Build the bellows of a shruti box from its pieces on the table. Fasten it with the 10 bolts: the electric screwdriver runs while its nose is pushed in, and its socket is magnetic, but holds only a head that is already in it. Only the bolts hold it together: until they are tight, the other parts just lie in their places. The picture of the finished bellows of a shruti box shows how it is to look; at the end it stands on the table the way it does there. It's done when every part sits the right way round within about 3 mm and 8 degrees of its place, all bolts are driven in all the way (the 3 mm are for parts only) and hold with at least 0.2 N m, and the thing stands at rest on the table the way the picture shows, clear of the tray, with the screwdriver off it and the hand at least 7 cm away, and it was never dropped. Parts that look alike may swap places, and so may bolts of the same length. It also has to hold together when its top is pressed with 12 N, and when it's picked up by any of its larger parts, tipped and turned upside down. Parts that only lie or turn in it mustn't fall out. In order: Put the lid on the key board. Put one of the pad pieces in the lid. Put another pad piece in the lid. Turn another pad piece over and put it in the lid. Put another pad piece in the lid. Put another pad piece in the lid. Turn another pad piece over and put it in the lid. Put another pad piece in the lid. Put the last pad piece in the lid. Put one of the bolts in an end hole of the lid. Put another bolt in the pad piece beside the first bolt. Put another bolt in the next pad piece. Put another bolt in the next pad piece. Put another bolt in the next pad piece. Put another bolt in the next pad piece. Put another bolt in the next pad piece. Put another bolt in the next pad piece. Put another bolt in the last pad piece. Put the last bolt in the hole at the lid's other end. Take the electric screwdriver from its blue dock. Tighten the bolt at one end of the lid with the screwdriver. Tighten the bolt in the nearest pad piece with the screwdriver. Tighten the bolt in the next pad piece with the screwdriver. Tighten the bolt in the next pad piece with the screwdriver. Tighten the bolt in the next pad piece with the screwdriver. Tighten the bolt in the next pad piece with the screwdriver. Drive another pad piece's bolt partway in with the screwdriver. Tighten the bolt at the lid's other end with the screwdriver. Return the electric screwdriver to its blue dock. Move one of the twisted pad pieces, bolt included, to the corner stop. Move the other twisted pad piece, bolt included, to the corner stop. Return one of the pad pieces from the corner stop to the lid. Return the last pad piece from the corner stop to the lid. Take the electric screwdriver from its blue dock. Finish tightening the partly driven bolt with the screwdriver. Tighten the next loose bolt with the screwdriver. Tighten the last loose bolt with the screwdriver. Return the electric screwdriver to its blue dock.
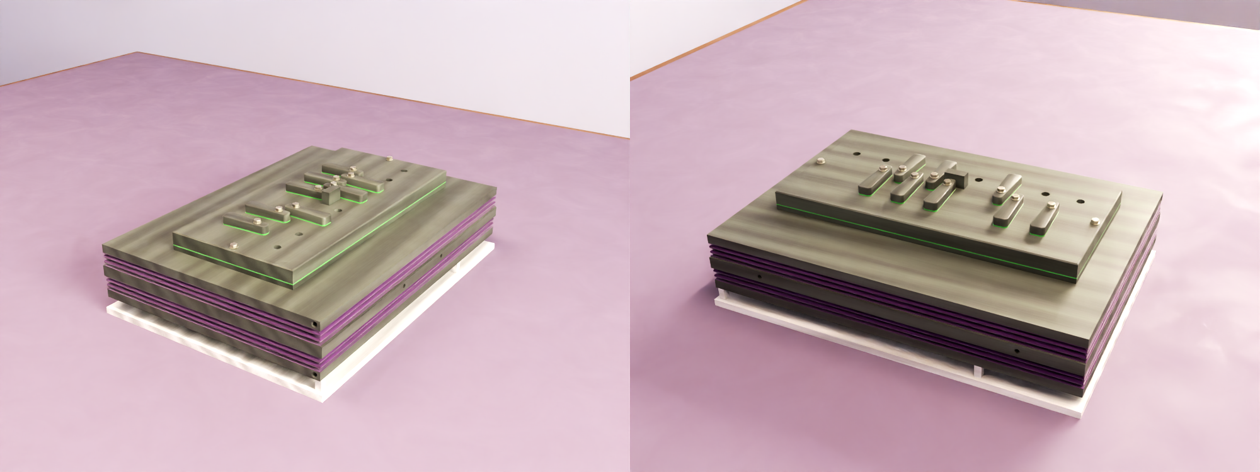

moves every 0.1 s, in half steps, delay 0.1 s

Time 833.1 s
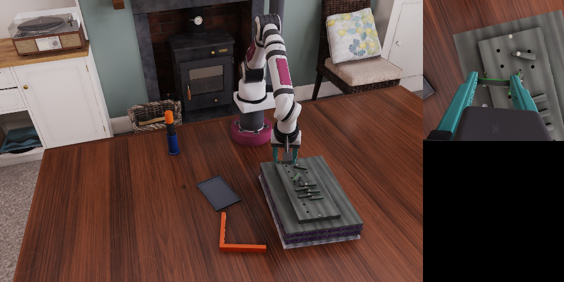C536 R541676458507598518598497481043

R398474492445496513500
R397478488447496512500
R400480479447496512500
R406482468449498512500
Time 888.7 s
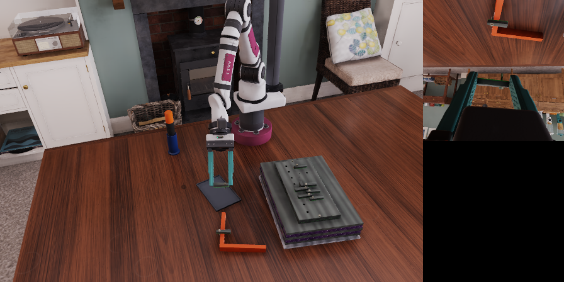C536 R498681429497564423600500496043

R502578502
R500578500
R500572500
R502564502
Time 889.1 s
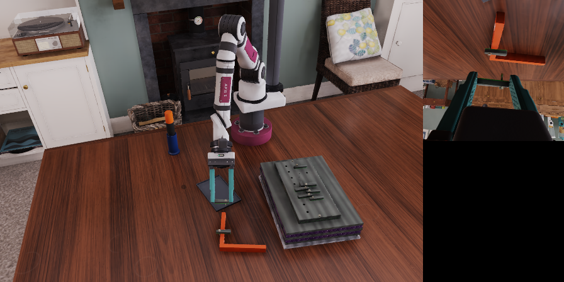C536 R498697429497564423600500496043

R502550502
R502536502
R500522502
R500512500
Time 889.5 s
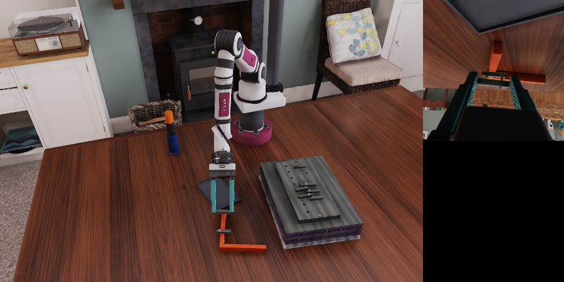C536 R498704429496564423600501496043

R500506500
hold
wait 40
R500502500
R500506498
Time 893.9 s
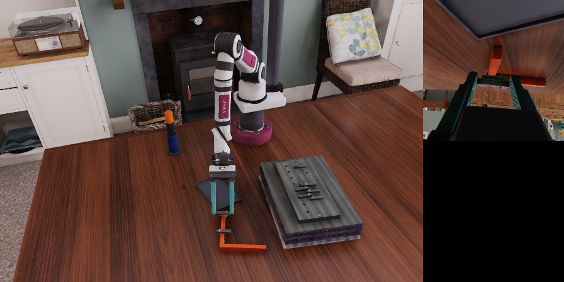C536 R499705429496564423600501496043

R500508498
R500510500
R498514502
R496514503
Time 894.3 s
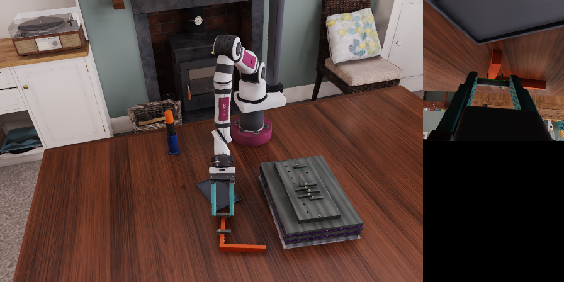C536 R498707429497564423600501496043

R498510500
R500508498
R500508500
R498506500
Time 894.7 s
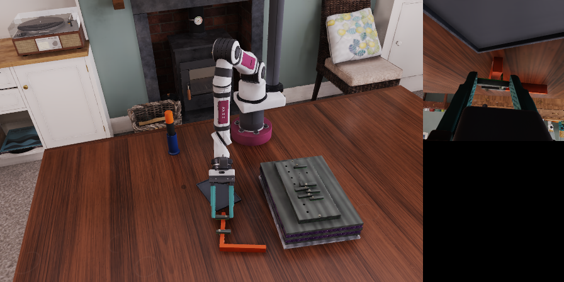C536 R498709429496564423600501496043

hold
hold
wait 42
R500502500
R500502500500500500514
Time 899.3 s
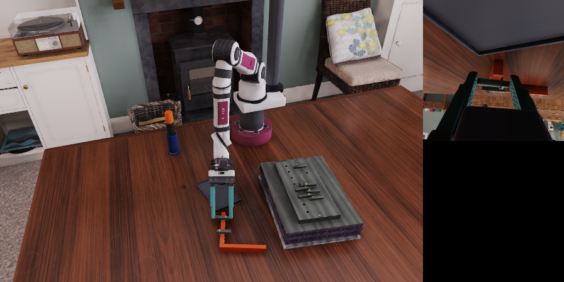C536 R498710429496564423600501496043

R500500500500500500507
hold
hold
hold
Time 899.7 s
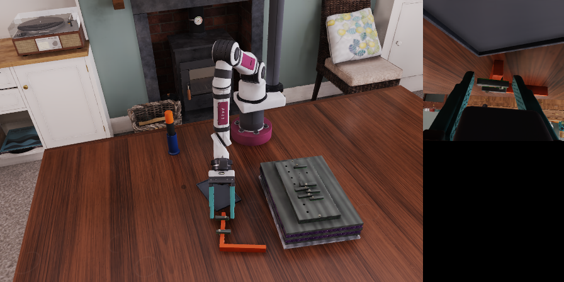C536 R498710429496564423600501496050

hold
R500500500500500500505
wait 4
R500498500
R498494500
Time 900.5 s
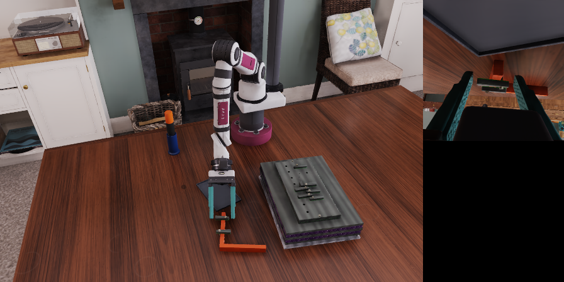C536 R498709429496564423600501496055

R498488502
R499484504
R501480506
R501476508
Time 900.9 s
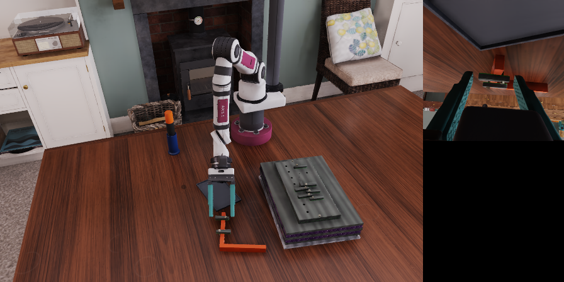C536 R498707430496564423600501496055

R501476508
R501480508
R501486506
R498492502
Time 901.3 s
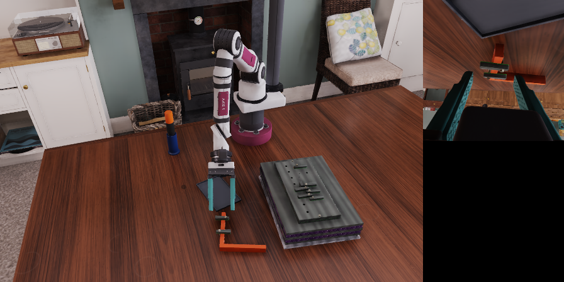C536 R498702431496564423600501496055

hold
R500500500
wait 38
R500498500
R500494500500498500500
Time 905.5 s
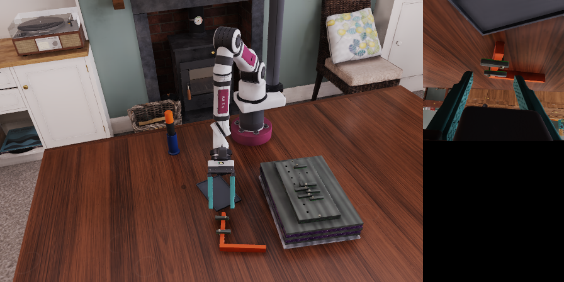C536 R498701431496564423600501496055

R500490500500494498500
R502486500497488496500
R506484497495480497497
R507488495495472495507
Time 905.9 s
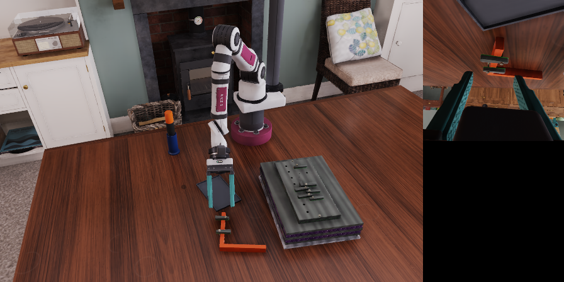C536 R498699431503563423600499502055

R507492495497464492500
R508496497498462490500
R508498499499460492496
R508500501501458494500
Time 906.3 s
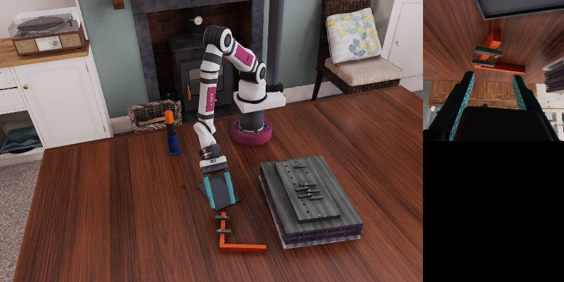C536 R500697430526561425596494528052

R508498499505456495496
R508498501508454497500
R507500503510452500500
R505502503515450506500
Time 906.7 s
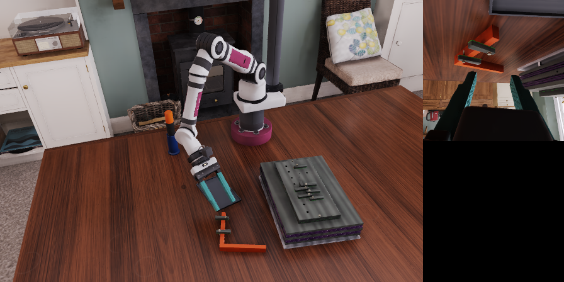C536 R501697430551562441581489558045

R503502506520448509496
R501504508523448517500
R499506508526448524495
R495506505527450532500
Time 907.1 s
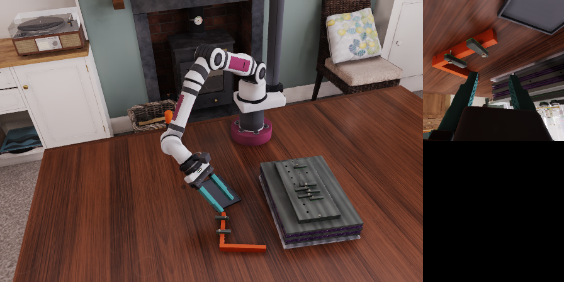C536 R502697431561575474554484582036

R488506504525452541497
R486506504524456549500
R484506500521460555496
R481504497513464561500
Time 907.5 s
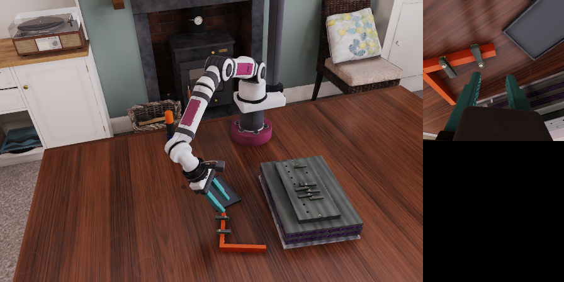C536 R500698432537593508529481594029

R479504495508468564497
R479500493500474567500
R480500491496476565500
R482500491491480560500
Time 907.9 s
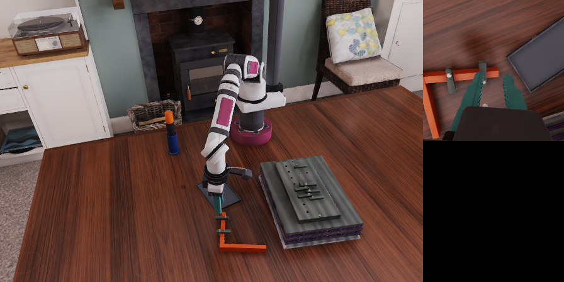C536 R495699431488598514517488598026

R487504492490484550497
R493508493489488536507
R497510494493492521500
R500510498496496511500
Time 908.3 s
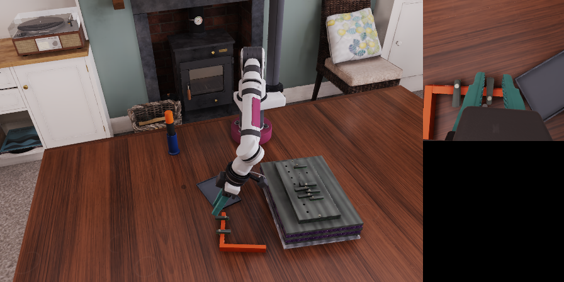C536 R492700429456590505509499600023

R500510500499498504500
hold
hold
hold
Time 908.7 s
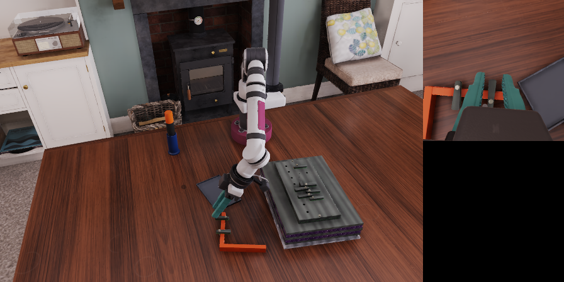C536 R492701428453588503507500600023

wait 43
R500504500
R500508500
R500514500
R500518500
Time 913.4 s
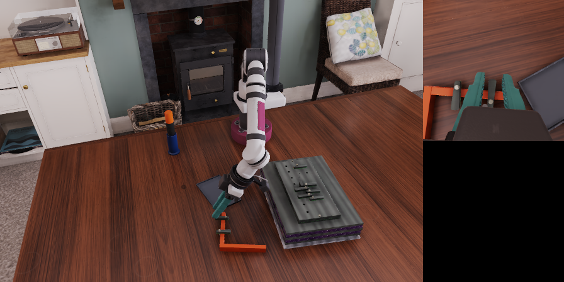C536 R492703429453588503507500600023

R498520500
R498516500500500500503
R498512500
R500508500500500500495
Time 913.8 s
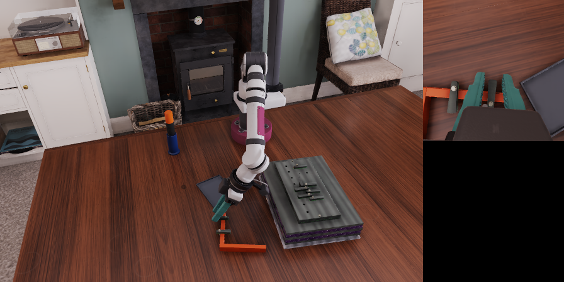C536 R492707429453588504507500600026

R500506500500500500494
hold
hold
R500500500500500500496
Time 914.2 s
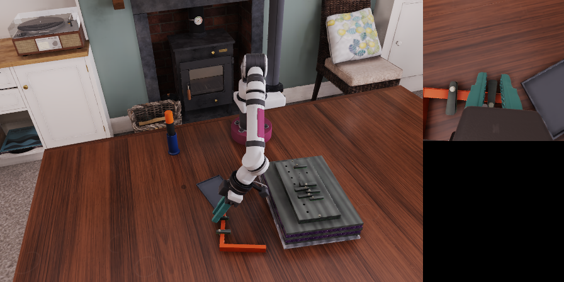C536 R492707429453588504508500600020

hold
hold
hold
hold
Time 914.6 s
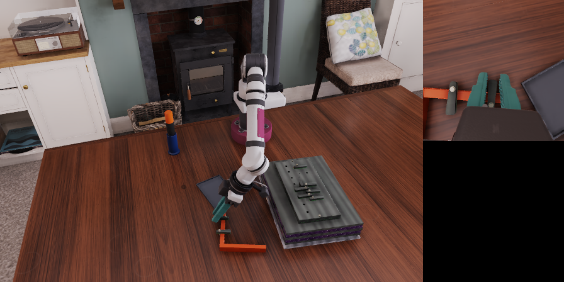C536 R492707429453588504508500600016

hold
R500500500500500500494
hold
R500500500500500500496
hold
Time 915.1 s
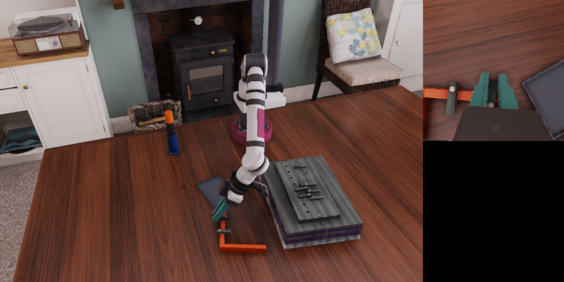C536 R492707429453588504508500600011

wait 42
R500498500
R500494498
R502484500
R506474501
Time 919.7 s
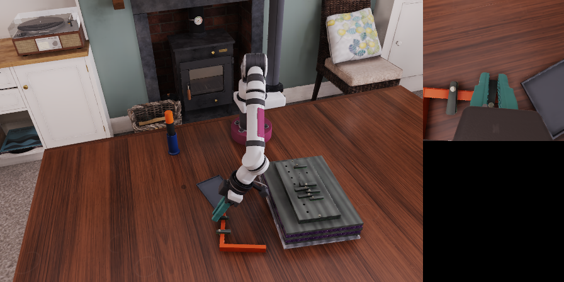C536 R492706428453588504507500600011

R516460501500498500500
R533450503
R551448504502496500500
R566446506502494500500
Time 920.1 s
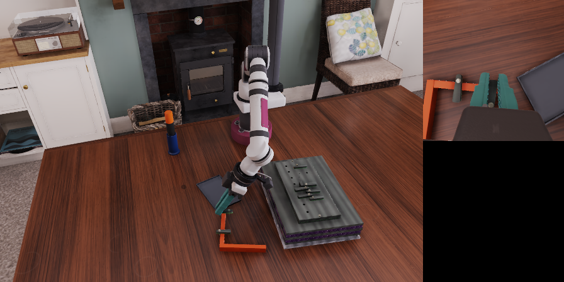C536 R499696429453588502505500600011

R579446512502494500500
R588446519500494500500
R589450527500494500500
R588458533502494498500
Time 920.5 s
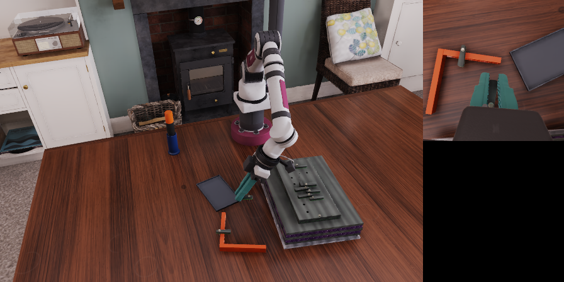C536 R517684433452588499499501600011

R589470539504492497500
R590482543502492500500
R591492549502492500500
R587500551502492498500
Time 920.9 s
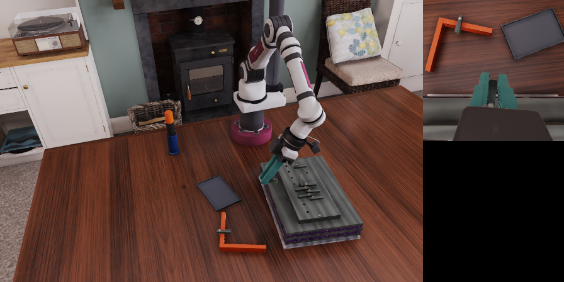C536 R534679441452588496494501600011

R579510551502494498500
R566518548502494498500
R548524537
R532526525502498500500
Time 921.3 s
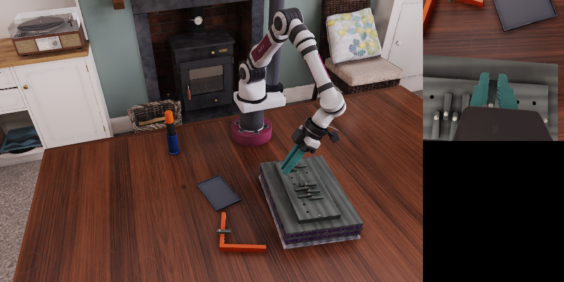C536 R550682452453588494488501599011

R516526514502498500500
R507522505
R500516502
R500510502
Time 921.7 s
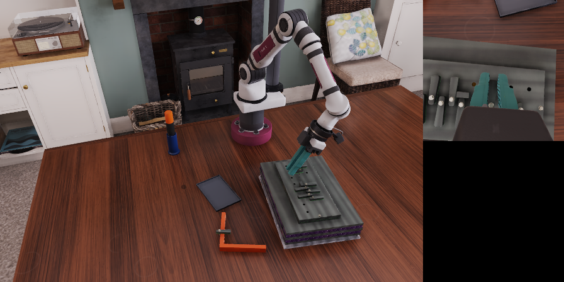C536 R553687454453588494487500599011

R500506500
hold
hold
hold
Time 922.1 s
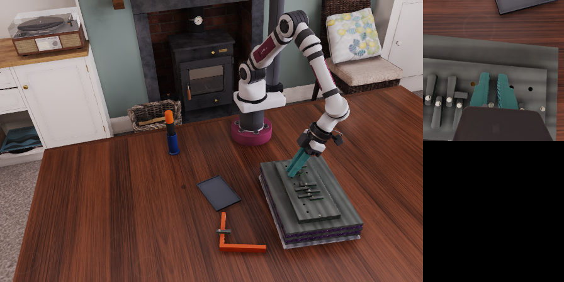C536 R553688454453588494487500599011

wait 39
R498502500
R498504498
R500504498
R500504500
R500504500
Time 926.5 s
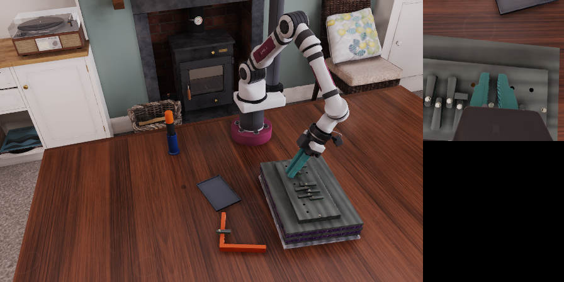C536 R552689453453588494487500599011

R500504500
hold
R500502502
hold
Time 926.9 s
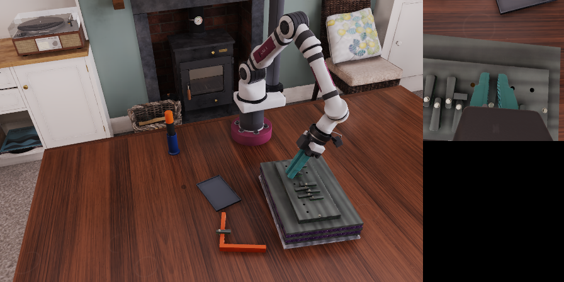C536 R552689454453588494487500599011

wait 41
R502502500
hold
R500502502
R498504500
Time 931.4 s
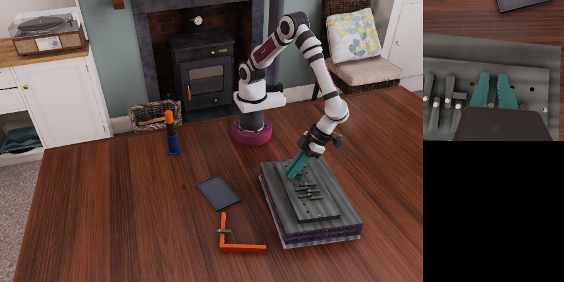C536 R553690454453588494487500599011

R500504500
R500504500
R500504500
R500504498
